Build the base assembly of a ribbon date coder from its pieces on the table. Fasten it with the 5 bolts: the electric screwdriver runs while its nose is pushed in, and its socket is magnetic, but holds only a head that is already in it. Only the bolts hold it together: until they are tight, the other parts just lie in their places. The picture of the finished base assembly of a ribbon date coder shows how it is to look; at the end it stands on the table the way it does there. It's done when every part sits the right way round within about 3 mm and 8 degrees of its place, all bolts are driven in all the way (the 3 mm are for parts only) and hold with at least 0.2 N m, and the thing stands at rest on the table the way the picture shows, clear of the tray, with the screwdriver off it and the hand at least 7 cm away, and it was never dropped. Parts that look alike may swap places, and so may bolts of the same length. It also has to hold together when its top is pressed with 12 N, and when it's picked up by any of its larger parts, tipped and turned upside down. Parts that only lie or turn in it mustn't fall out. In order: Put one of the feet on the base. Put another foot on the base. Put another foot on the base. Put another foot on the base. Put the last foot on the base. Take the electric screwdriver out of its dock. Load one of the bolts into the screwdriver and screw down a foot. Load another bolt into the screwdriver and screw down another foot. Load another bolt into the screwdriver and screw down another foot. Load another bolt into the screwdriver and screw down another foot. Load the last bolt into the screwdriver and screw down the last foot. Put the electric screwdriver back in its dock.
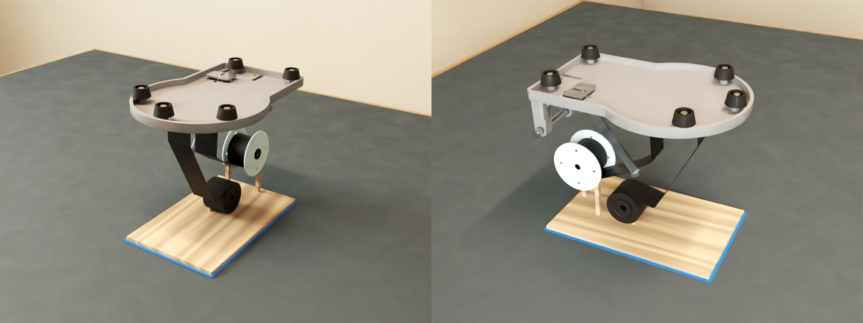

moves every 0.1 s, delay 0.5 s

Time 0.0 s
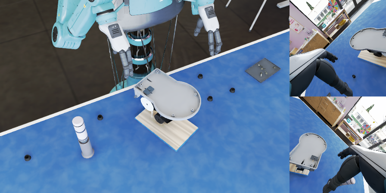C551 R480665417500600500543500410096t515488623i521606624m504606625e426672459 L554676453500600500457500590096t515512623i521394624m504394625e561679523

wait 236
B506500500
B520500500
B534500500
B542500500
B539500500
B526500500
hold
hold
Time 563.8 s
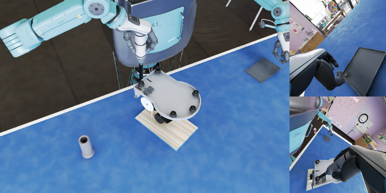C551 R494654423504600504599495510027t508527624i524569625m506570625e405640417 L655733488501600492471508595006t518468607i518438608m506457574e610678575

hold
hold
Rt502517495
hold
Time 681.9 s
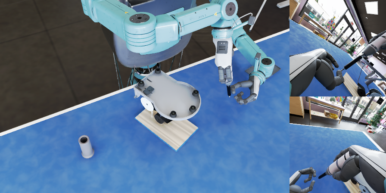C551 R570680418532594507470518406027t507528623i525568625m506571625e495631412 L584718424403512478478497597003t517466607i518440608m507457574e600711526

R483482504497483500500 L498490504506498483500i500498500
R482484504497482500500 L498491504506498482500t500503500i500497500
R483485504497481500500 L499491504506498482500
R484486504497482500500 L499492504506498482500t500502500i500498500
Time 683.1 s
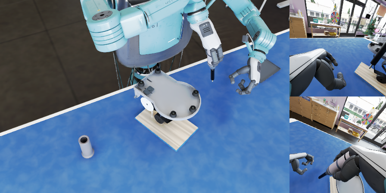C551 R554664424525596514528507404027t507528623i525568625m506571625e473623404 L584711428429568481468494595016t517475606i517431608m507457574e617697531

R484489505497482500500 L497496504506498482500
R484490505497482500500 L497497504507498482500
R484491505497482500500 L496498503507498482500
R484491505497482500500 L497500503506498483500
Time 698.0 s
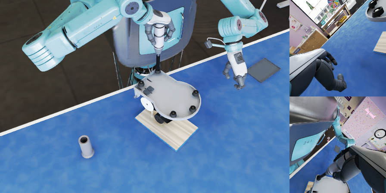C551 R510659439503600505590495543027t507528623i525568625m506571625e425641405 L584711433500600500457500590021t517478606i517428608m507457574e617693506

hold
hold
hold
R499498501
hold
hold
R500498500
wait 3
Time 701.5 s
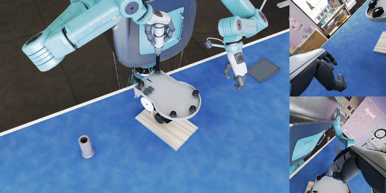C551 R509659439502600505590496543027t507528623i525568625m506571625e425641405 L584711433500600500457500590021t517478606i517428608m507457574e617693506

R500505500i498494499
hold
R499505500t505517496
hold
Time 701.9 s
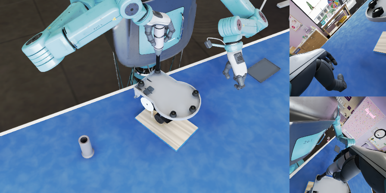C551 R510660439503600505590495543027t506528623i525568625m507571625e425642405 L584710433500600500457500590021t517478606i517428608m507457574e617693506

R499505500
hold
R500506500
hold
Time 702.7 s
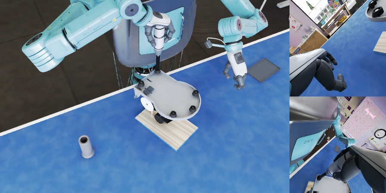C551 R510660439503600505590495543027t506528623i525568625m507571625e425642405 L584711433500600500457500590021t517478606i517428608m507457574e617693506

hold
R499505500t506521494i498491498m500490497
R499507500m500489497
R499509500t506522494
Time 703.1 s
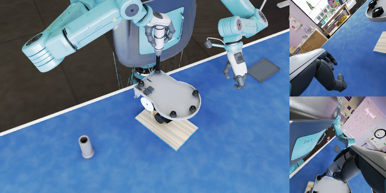C551 R510660439503600505590495543027t506528623i525568625m507571625e425642405 L584711433500600500457500590021t517478606i517428608m507457574e617693506

R499511500
R499512500t510522493i498490497
hold
hold
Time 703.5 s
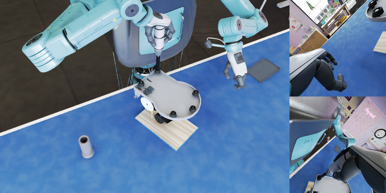C551 R510661439503600505590495543027t506528623i525568625m507571625e425643405 L584711433500600500457500590021t517478606i517428608m507457574e617693506

hold
R499511500
hold
R499511501
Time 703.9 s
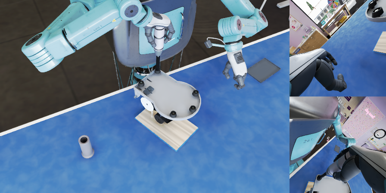C551 R510661439504600505590495543026t506528623i524568625m507570625e424643405 L584710433500600500457500590021t517478606i517428608m507457574e617693506

hold
hold
R499511500
hold
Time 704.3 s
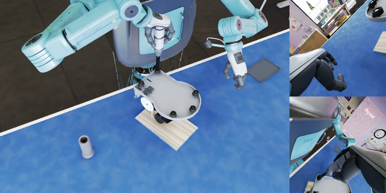C551 R510661439504600505590495543026t508528623i525568625m507570625e424643405 L584711433500600500457500590021t517478606i517428608m507457574e617693506

hold
Rt510522494i498491498m499489496
R498510500
hold
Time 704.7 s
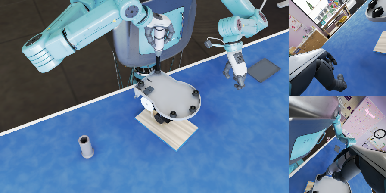C551 R510662439504600505590495542026t508528623i525568625m507570625e424643405 L584711433500600500457500590021t517478606i517428608m507457574e617693506

hold
hold
hold
hold
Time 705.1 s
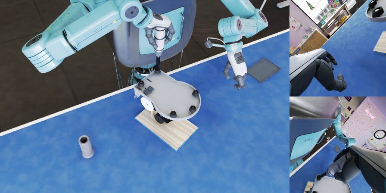C551 R510662439504600505590494543025t504529622i525567625m507570625e424643405 L584711433500600500457500590021t517478606i517428608m507457574e617693506

hold
hold
hold
hold
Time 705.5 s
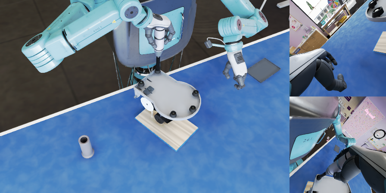C551 R510662439504600504590494543025t505529622i525568625m507570625e424643405 L584710433500600500457500590021t517478606i517428608m507457574e617693506

hold
hold
hold
hold
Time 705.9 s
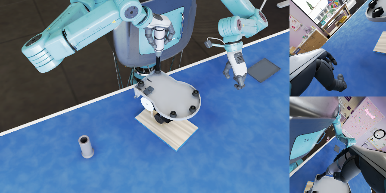C551 R510662439504600504590494543025t505529622i525568625m507570625e424643405 L584710433500600500457500590021t517478606i517428608m507457574e617693506

hold
hold
R498507501t512520495m499490497
R498501502t511519496i498491498m499491497
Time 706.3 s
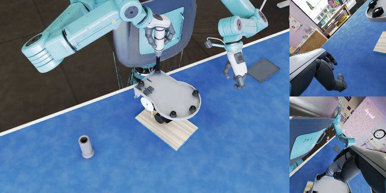C551 R510662439504600504590494543025t505529622i525568625m507570625e424643405 L584710433500600500457500590021t517478606i517428608m507457574e617693506

R498494502t511518496i498492498
R499486501
R499483501t508518495m500492497
R500482501t504518495m500493498
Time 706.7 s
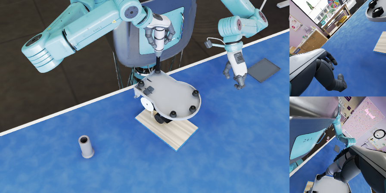C551 R510662439504600504590494543025t505529622i525568625m507570625e424643405 L584710433500600500457500590021t517478606i517428608m507457574e617693506

R500488500t501518495
hold
Rt501517495
R500499500
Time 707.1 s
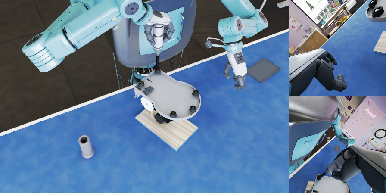C551 R509658439503600505590495543027t511528624i524570626m506569625e425642405 L584710433500600500457500590021t517478606i517428608m507457574e617693506

hold
hold
Rt502516496
hold
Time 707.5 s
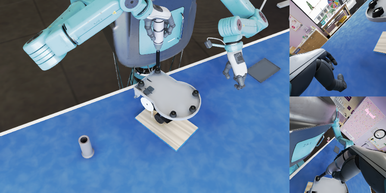C551 R509654439502600505590496543027t509528624i524570626m506569625e427640404 L584710433500600500457500590021t517478606i517428608m507457574e617693506

hold
Ri499491498m501493498
hold
Rt503516495
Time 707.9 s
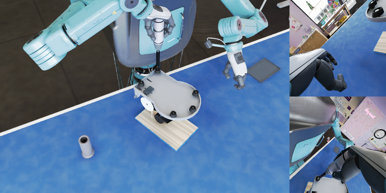C551 R509654439502600505590496543027t508528623i524570625m506569625e427640404 L584710433500600500457500590021t517478606i517428608m507457574e617693506

hold
Rt503516495i498492498
hold
hold
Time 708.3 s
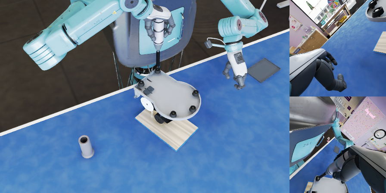C551 R509654439502600505590496543026t507528623i525569625m506570625e427640404 L584710433500600500457500590021t517478606i517428608m507457574e617693506

hold
hold
hold
hold
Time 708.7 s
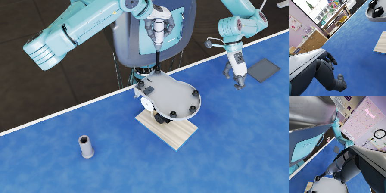C551 R509654439502600505590496543026t506528623i525569625m507570625e427640404 L584711433500600500457500590021t517478606i517428608m507457574e617693506

Rt503516496
hold
hold
hold
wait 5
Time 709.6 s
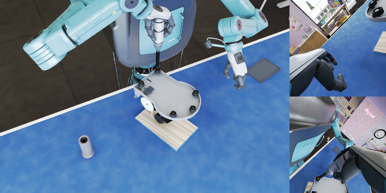C551 R509654439502600505590496543026t505528623i525569625m507570625e427640404 L584711433500600500457500590021t517478606i517428608m507457574e617693506

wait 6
Rt504516496
Ri499493498
hold
hold
hold
hold
hold
Rm499492497
hold
hold
hold
hold
hold
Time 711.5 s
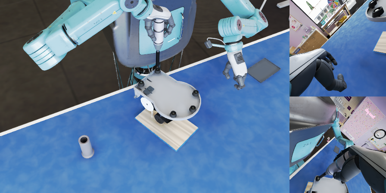C551 R509654439502600505590496543026t505528623i525569625m507570625e427640404 L584711433500600500457500590021t517478606i517428608m507457574e617693506

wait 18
Rm500493497
hold
hold
hold
R499494499
R497487498
R491482491
R481482481
R471486472
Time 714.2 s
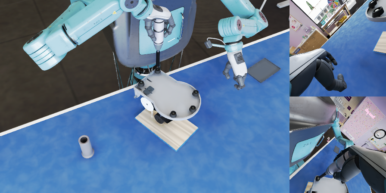C551 R509654439502600505590496543026t505529623i525569625m506570625e427640404 L584711433500600500457500590021t517478606i517428608m507457574e617693506

R465494467e467505516
R463501465501500501500
R464505466
R465507466
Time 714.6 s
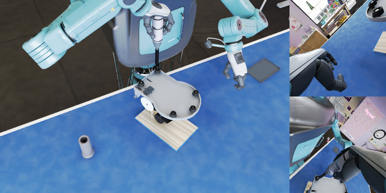C551 R508650437502600505590496543026t505529623i525569625m506570625e426638404 L584711433500600500457500590021t517478606i517428608m507457574e617693506

R465508465
R465510466
R466512468
R466513468
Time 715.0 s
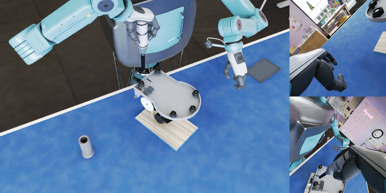C551 R494647424503600506590495543026t505529623i525569625m506570625e413640411 L584710433500600500457500590021t517478606i517428608m507457574e617692506

R466513468
R466514468i498492498
R466516467
R466517466500500502500
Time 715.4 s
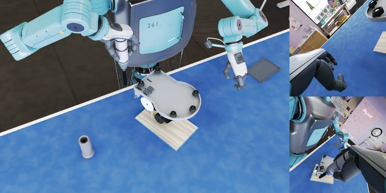C551 R479651410503600507590495543026t505529623i525569625m506570625e404643418 L584711433500600500457500590021t517478606i517428608m507457574e617692506

R466518468
R470518471
R475518474e503501497
R482516480
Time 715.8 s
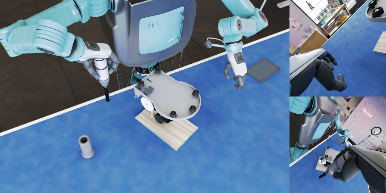C551 R464657397503600507590495543026t505529623i525569625m506570625e399645423 L584711433500600500457500590021t517478606i517428608m507457574e617692506

R488513487
R494509493
hold
hold
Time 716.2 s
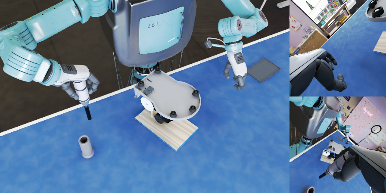C551 R449665384502600507590495543026t505529623i525569625m506570625e399646423 L584711433500600500457500590021t517478606i517428608m507457574e617692506

Rt505516496m500493498
hold
hold
hold
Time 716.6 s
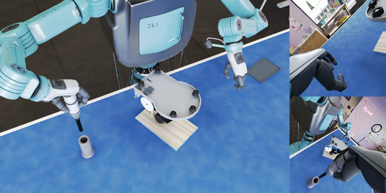C551 R443671378501600507590496543026t505529623i525569625m506570625e400647422 L584711433500600500457500590021t517478606i517428608m507457574e617692506

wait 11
R500501500
R500509500
R500518501
R499525501
R499529500
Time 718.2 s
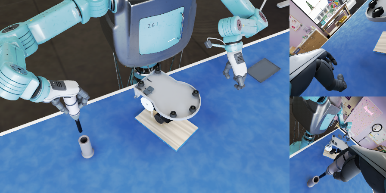C551 R443671377501600507590496543026t505529623i525569625m507570625e400647422 L584711433500600500457500590021t517478606i517428608m507457574e617692506

R500530500
R501529500
R501529500
R500529500
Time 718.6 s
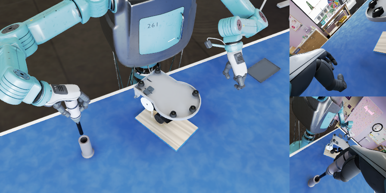C551 R443676377501600507590496543026t505529623i525569625m507570625e399648423 L584711433500600500457500590021t517478606i517428608m507457574e617692506

R500529500
R500527500
R500522500
R500515501
